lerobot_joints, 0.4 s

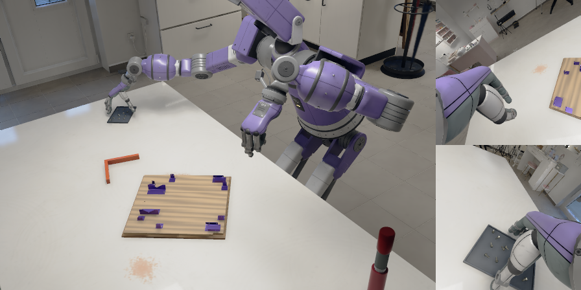R joints 61 55 1 53 46 -63 10, 523 -640 30, 1 13 -99, 78 -62 -7, 96, tips 15 -12 123, 21 104 125, 4 106 126, -13 106 122. L joints 152 78 -92 120 78 -90 55, 471 331 319, 0 0 -100, -97 -25 0, 5, tips 15 -32 124, 15 -62 125, 7 -44 74, -10 -41 66. Torso joints 357. Base. Camera 1039 1140 983, -41 -73 -55, -85 52 -6
{"right_j1.pos": 61.1, "right_j2.pos": 55.1, "right_j3.pos": 1.3, "right_j4.pos": 53.0, "right_j5.pos": 45.7, "right_j6.pos": -62.6, "right_j7.pos": 9.8, "right_grip.pos": 100, "right_thumb_x.pos": 14.8, "right_thumb_y.pos": -12.1, "right_thumb_z.pos": 123.0, "right_index_x.pos": 20.7, "right_index_y.pos": 104.2, "right_index_z.pos": 124.7, "right_middle_x.pos": 4.2, "right_middle_y.pos": 106.2, "right_middle_z.pos": 125.6, "right_ring_x.pos": -12.7, "right_ring_y.pos": 106.5, "right_ring_z.pos": 121.7, "left_j1.pos": 151.8, "left_j2.pos": 77.9, "left_j3.pos": -92.3, "left_j4.pos": 120.4, "left_j5.pos": 78.5, "left_j6.pos": -89.7, "left_j7.pos": 54.9, "left_grip.pos": 6, "left_thumb_x.pos": 15.0, "left_thumb_y.pos": -32.3, "left_thumb_z.pos": 124.2, "left_index_x.pos": 15.4, "left_index_y.pos": -61.6, "left_index_z.pos": 125.1, "left_middle_x.pos": 6.7, "left_middle_y.pos": -43.8, "left_middle_z.pos": 74.0, "left_ring_x.pos": -9.8, "left_ring_y.pos": -40.5, "left_ring_z.pos": 66.2, "t1.pos": 357.0, "forward.pos": 0.0, "left.pos": 0.0, "turn_left.pos": 0.0}

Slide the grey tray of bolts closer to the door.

{"right_j1.pos": 61.6, "right_j2.pos": 54.1, "right_j3.pos": 0.8, "right_j4.pos": 50.6, "right_j5.pos": 45.3, "right_j6.pos": -60.7, "right_j7.pos": 8.9, "right_grip.pos": 100, "right_thumb_x.pos": 14.8, "right_thumb_y.pos": -11.8, "right_thumb_z.pos": 123.5, "right_index_x.pos": 20.9, "right_index_y.pos": 106.1, "right_index_z.pos": 124.6, "right_middle_x.pos": 4.3, "right_middle_y.pos": 106.4, "right_middle_z.pos": 125.6, "right_ring_x.pos": -12.7, "right_ring_y.pos": 106.7, "right_ring_z.pos": 121.6, "left_j1.pos": 151.8, "left_j2.pos": 77.8, "left_j3.pos": -92.3, "left_j4.pos": 120.3, "left_j5.pos": 78.5, "left_j6.pos": -89.7, "left_j7.pos": 55.0, "left_grip.pos": 6, "left_thumb_x.pos": 15.2, "left_thumb_y.pos": -31.6, "left_thumb_z.pos": 124.1, "left_index_x.pos": 15.4, "left_index_y.pos": -61.6, "left_index_z.pos": 125.1, "left_middle_x.pos": 6.7, "left_middle_y.pos": -43.7, "left_middle_z.pos": 74.0, "left_ring_x.pos": -9.8, "left_ring_y.pos": -40.6, "left_ring_z.pos": 65.7, "t1.pos": 357.0, "forward.pos": 0.0, "left.pos": -0.1, "turn_left.pos": 0.0}
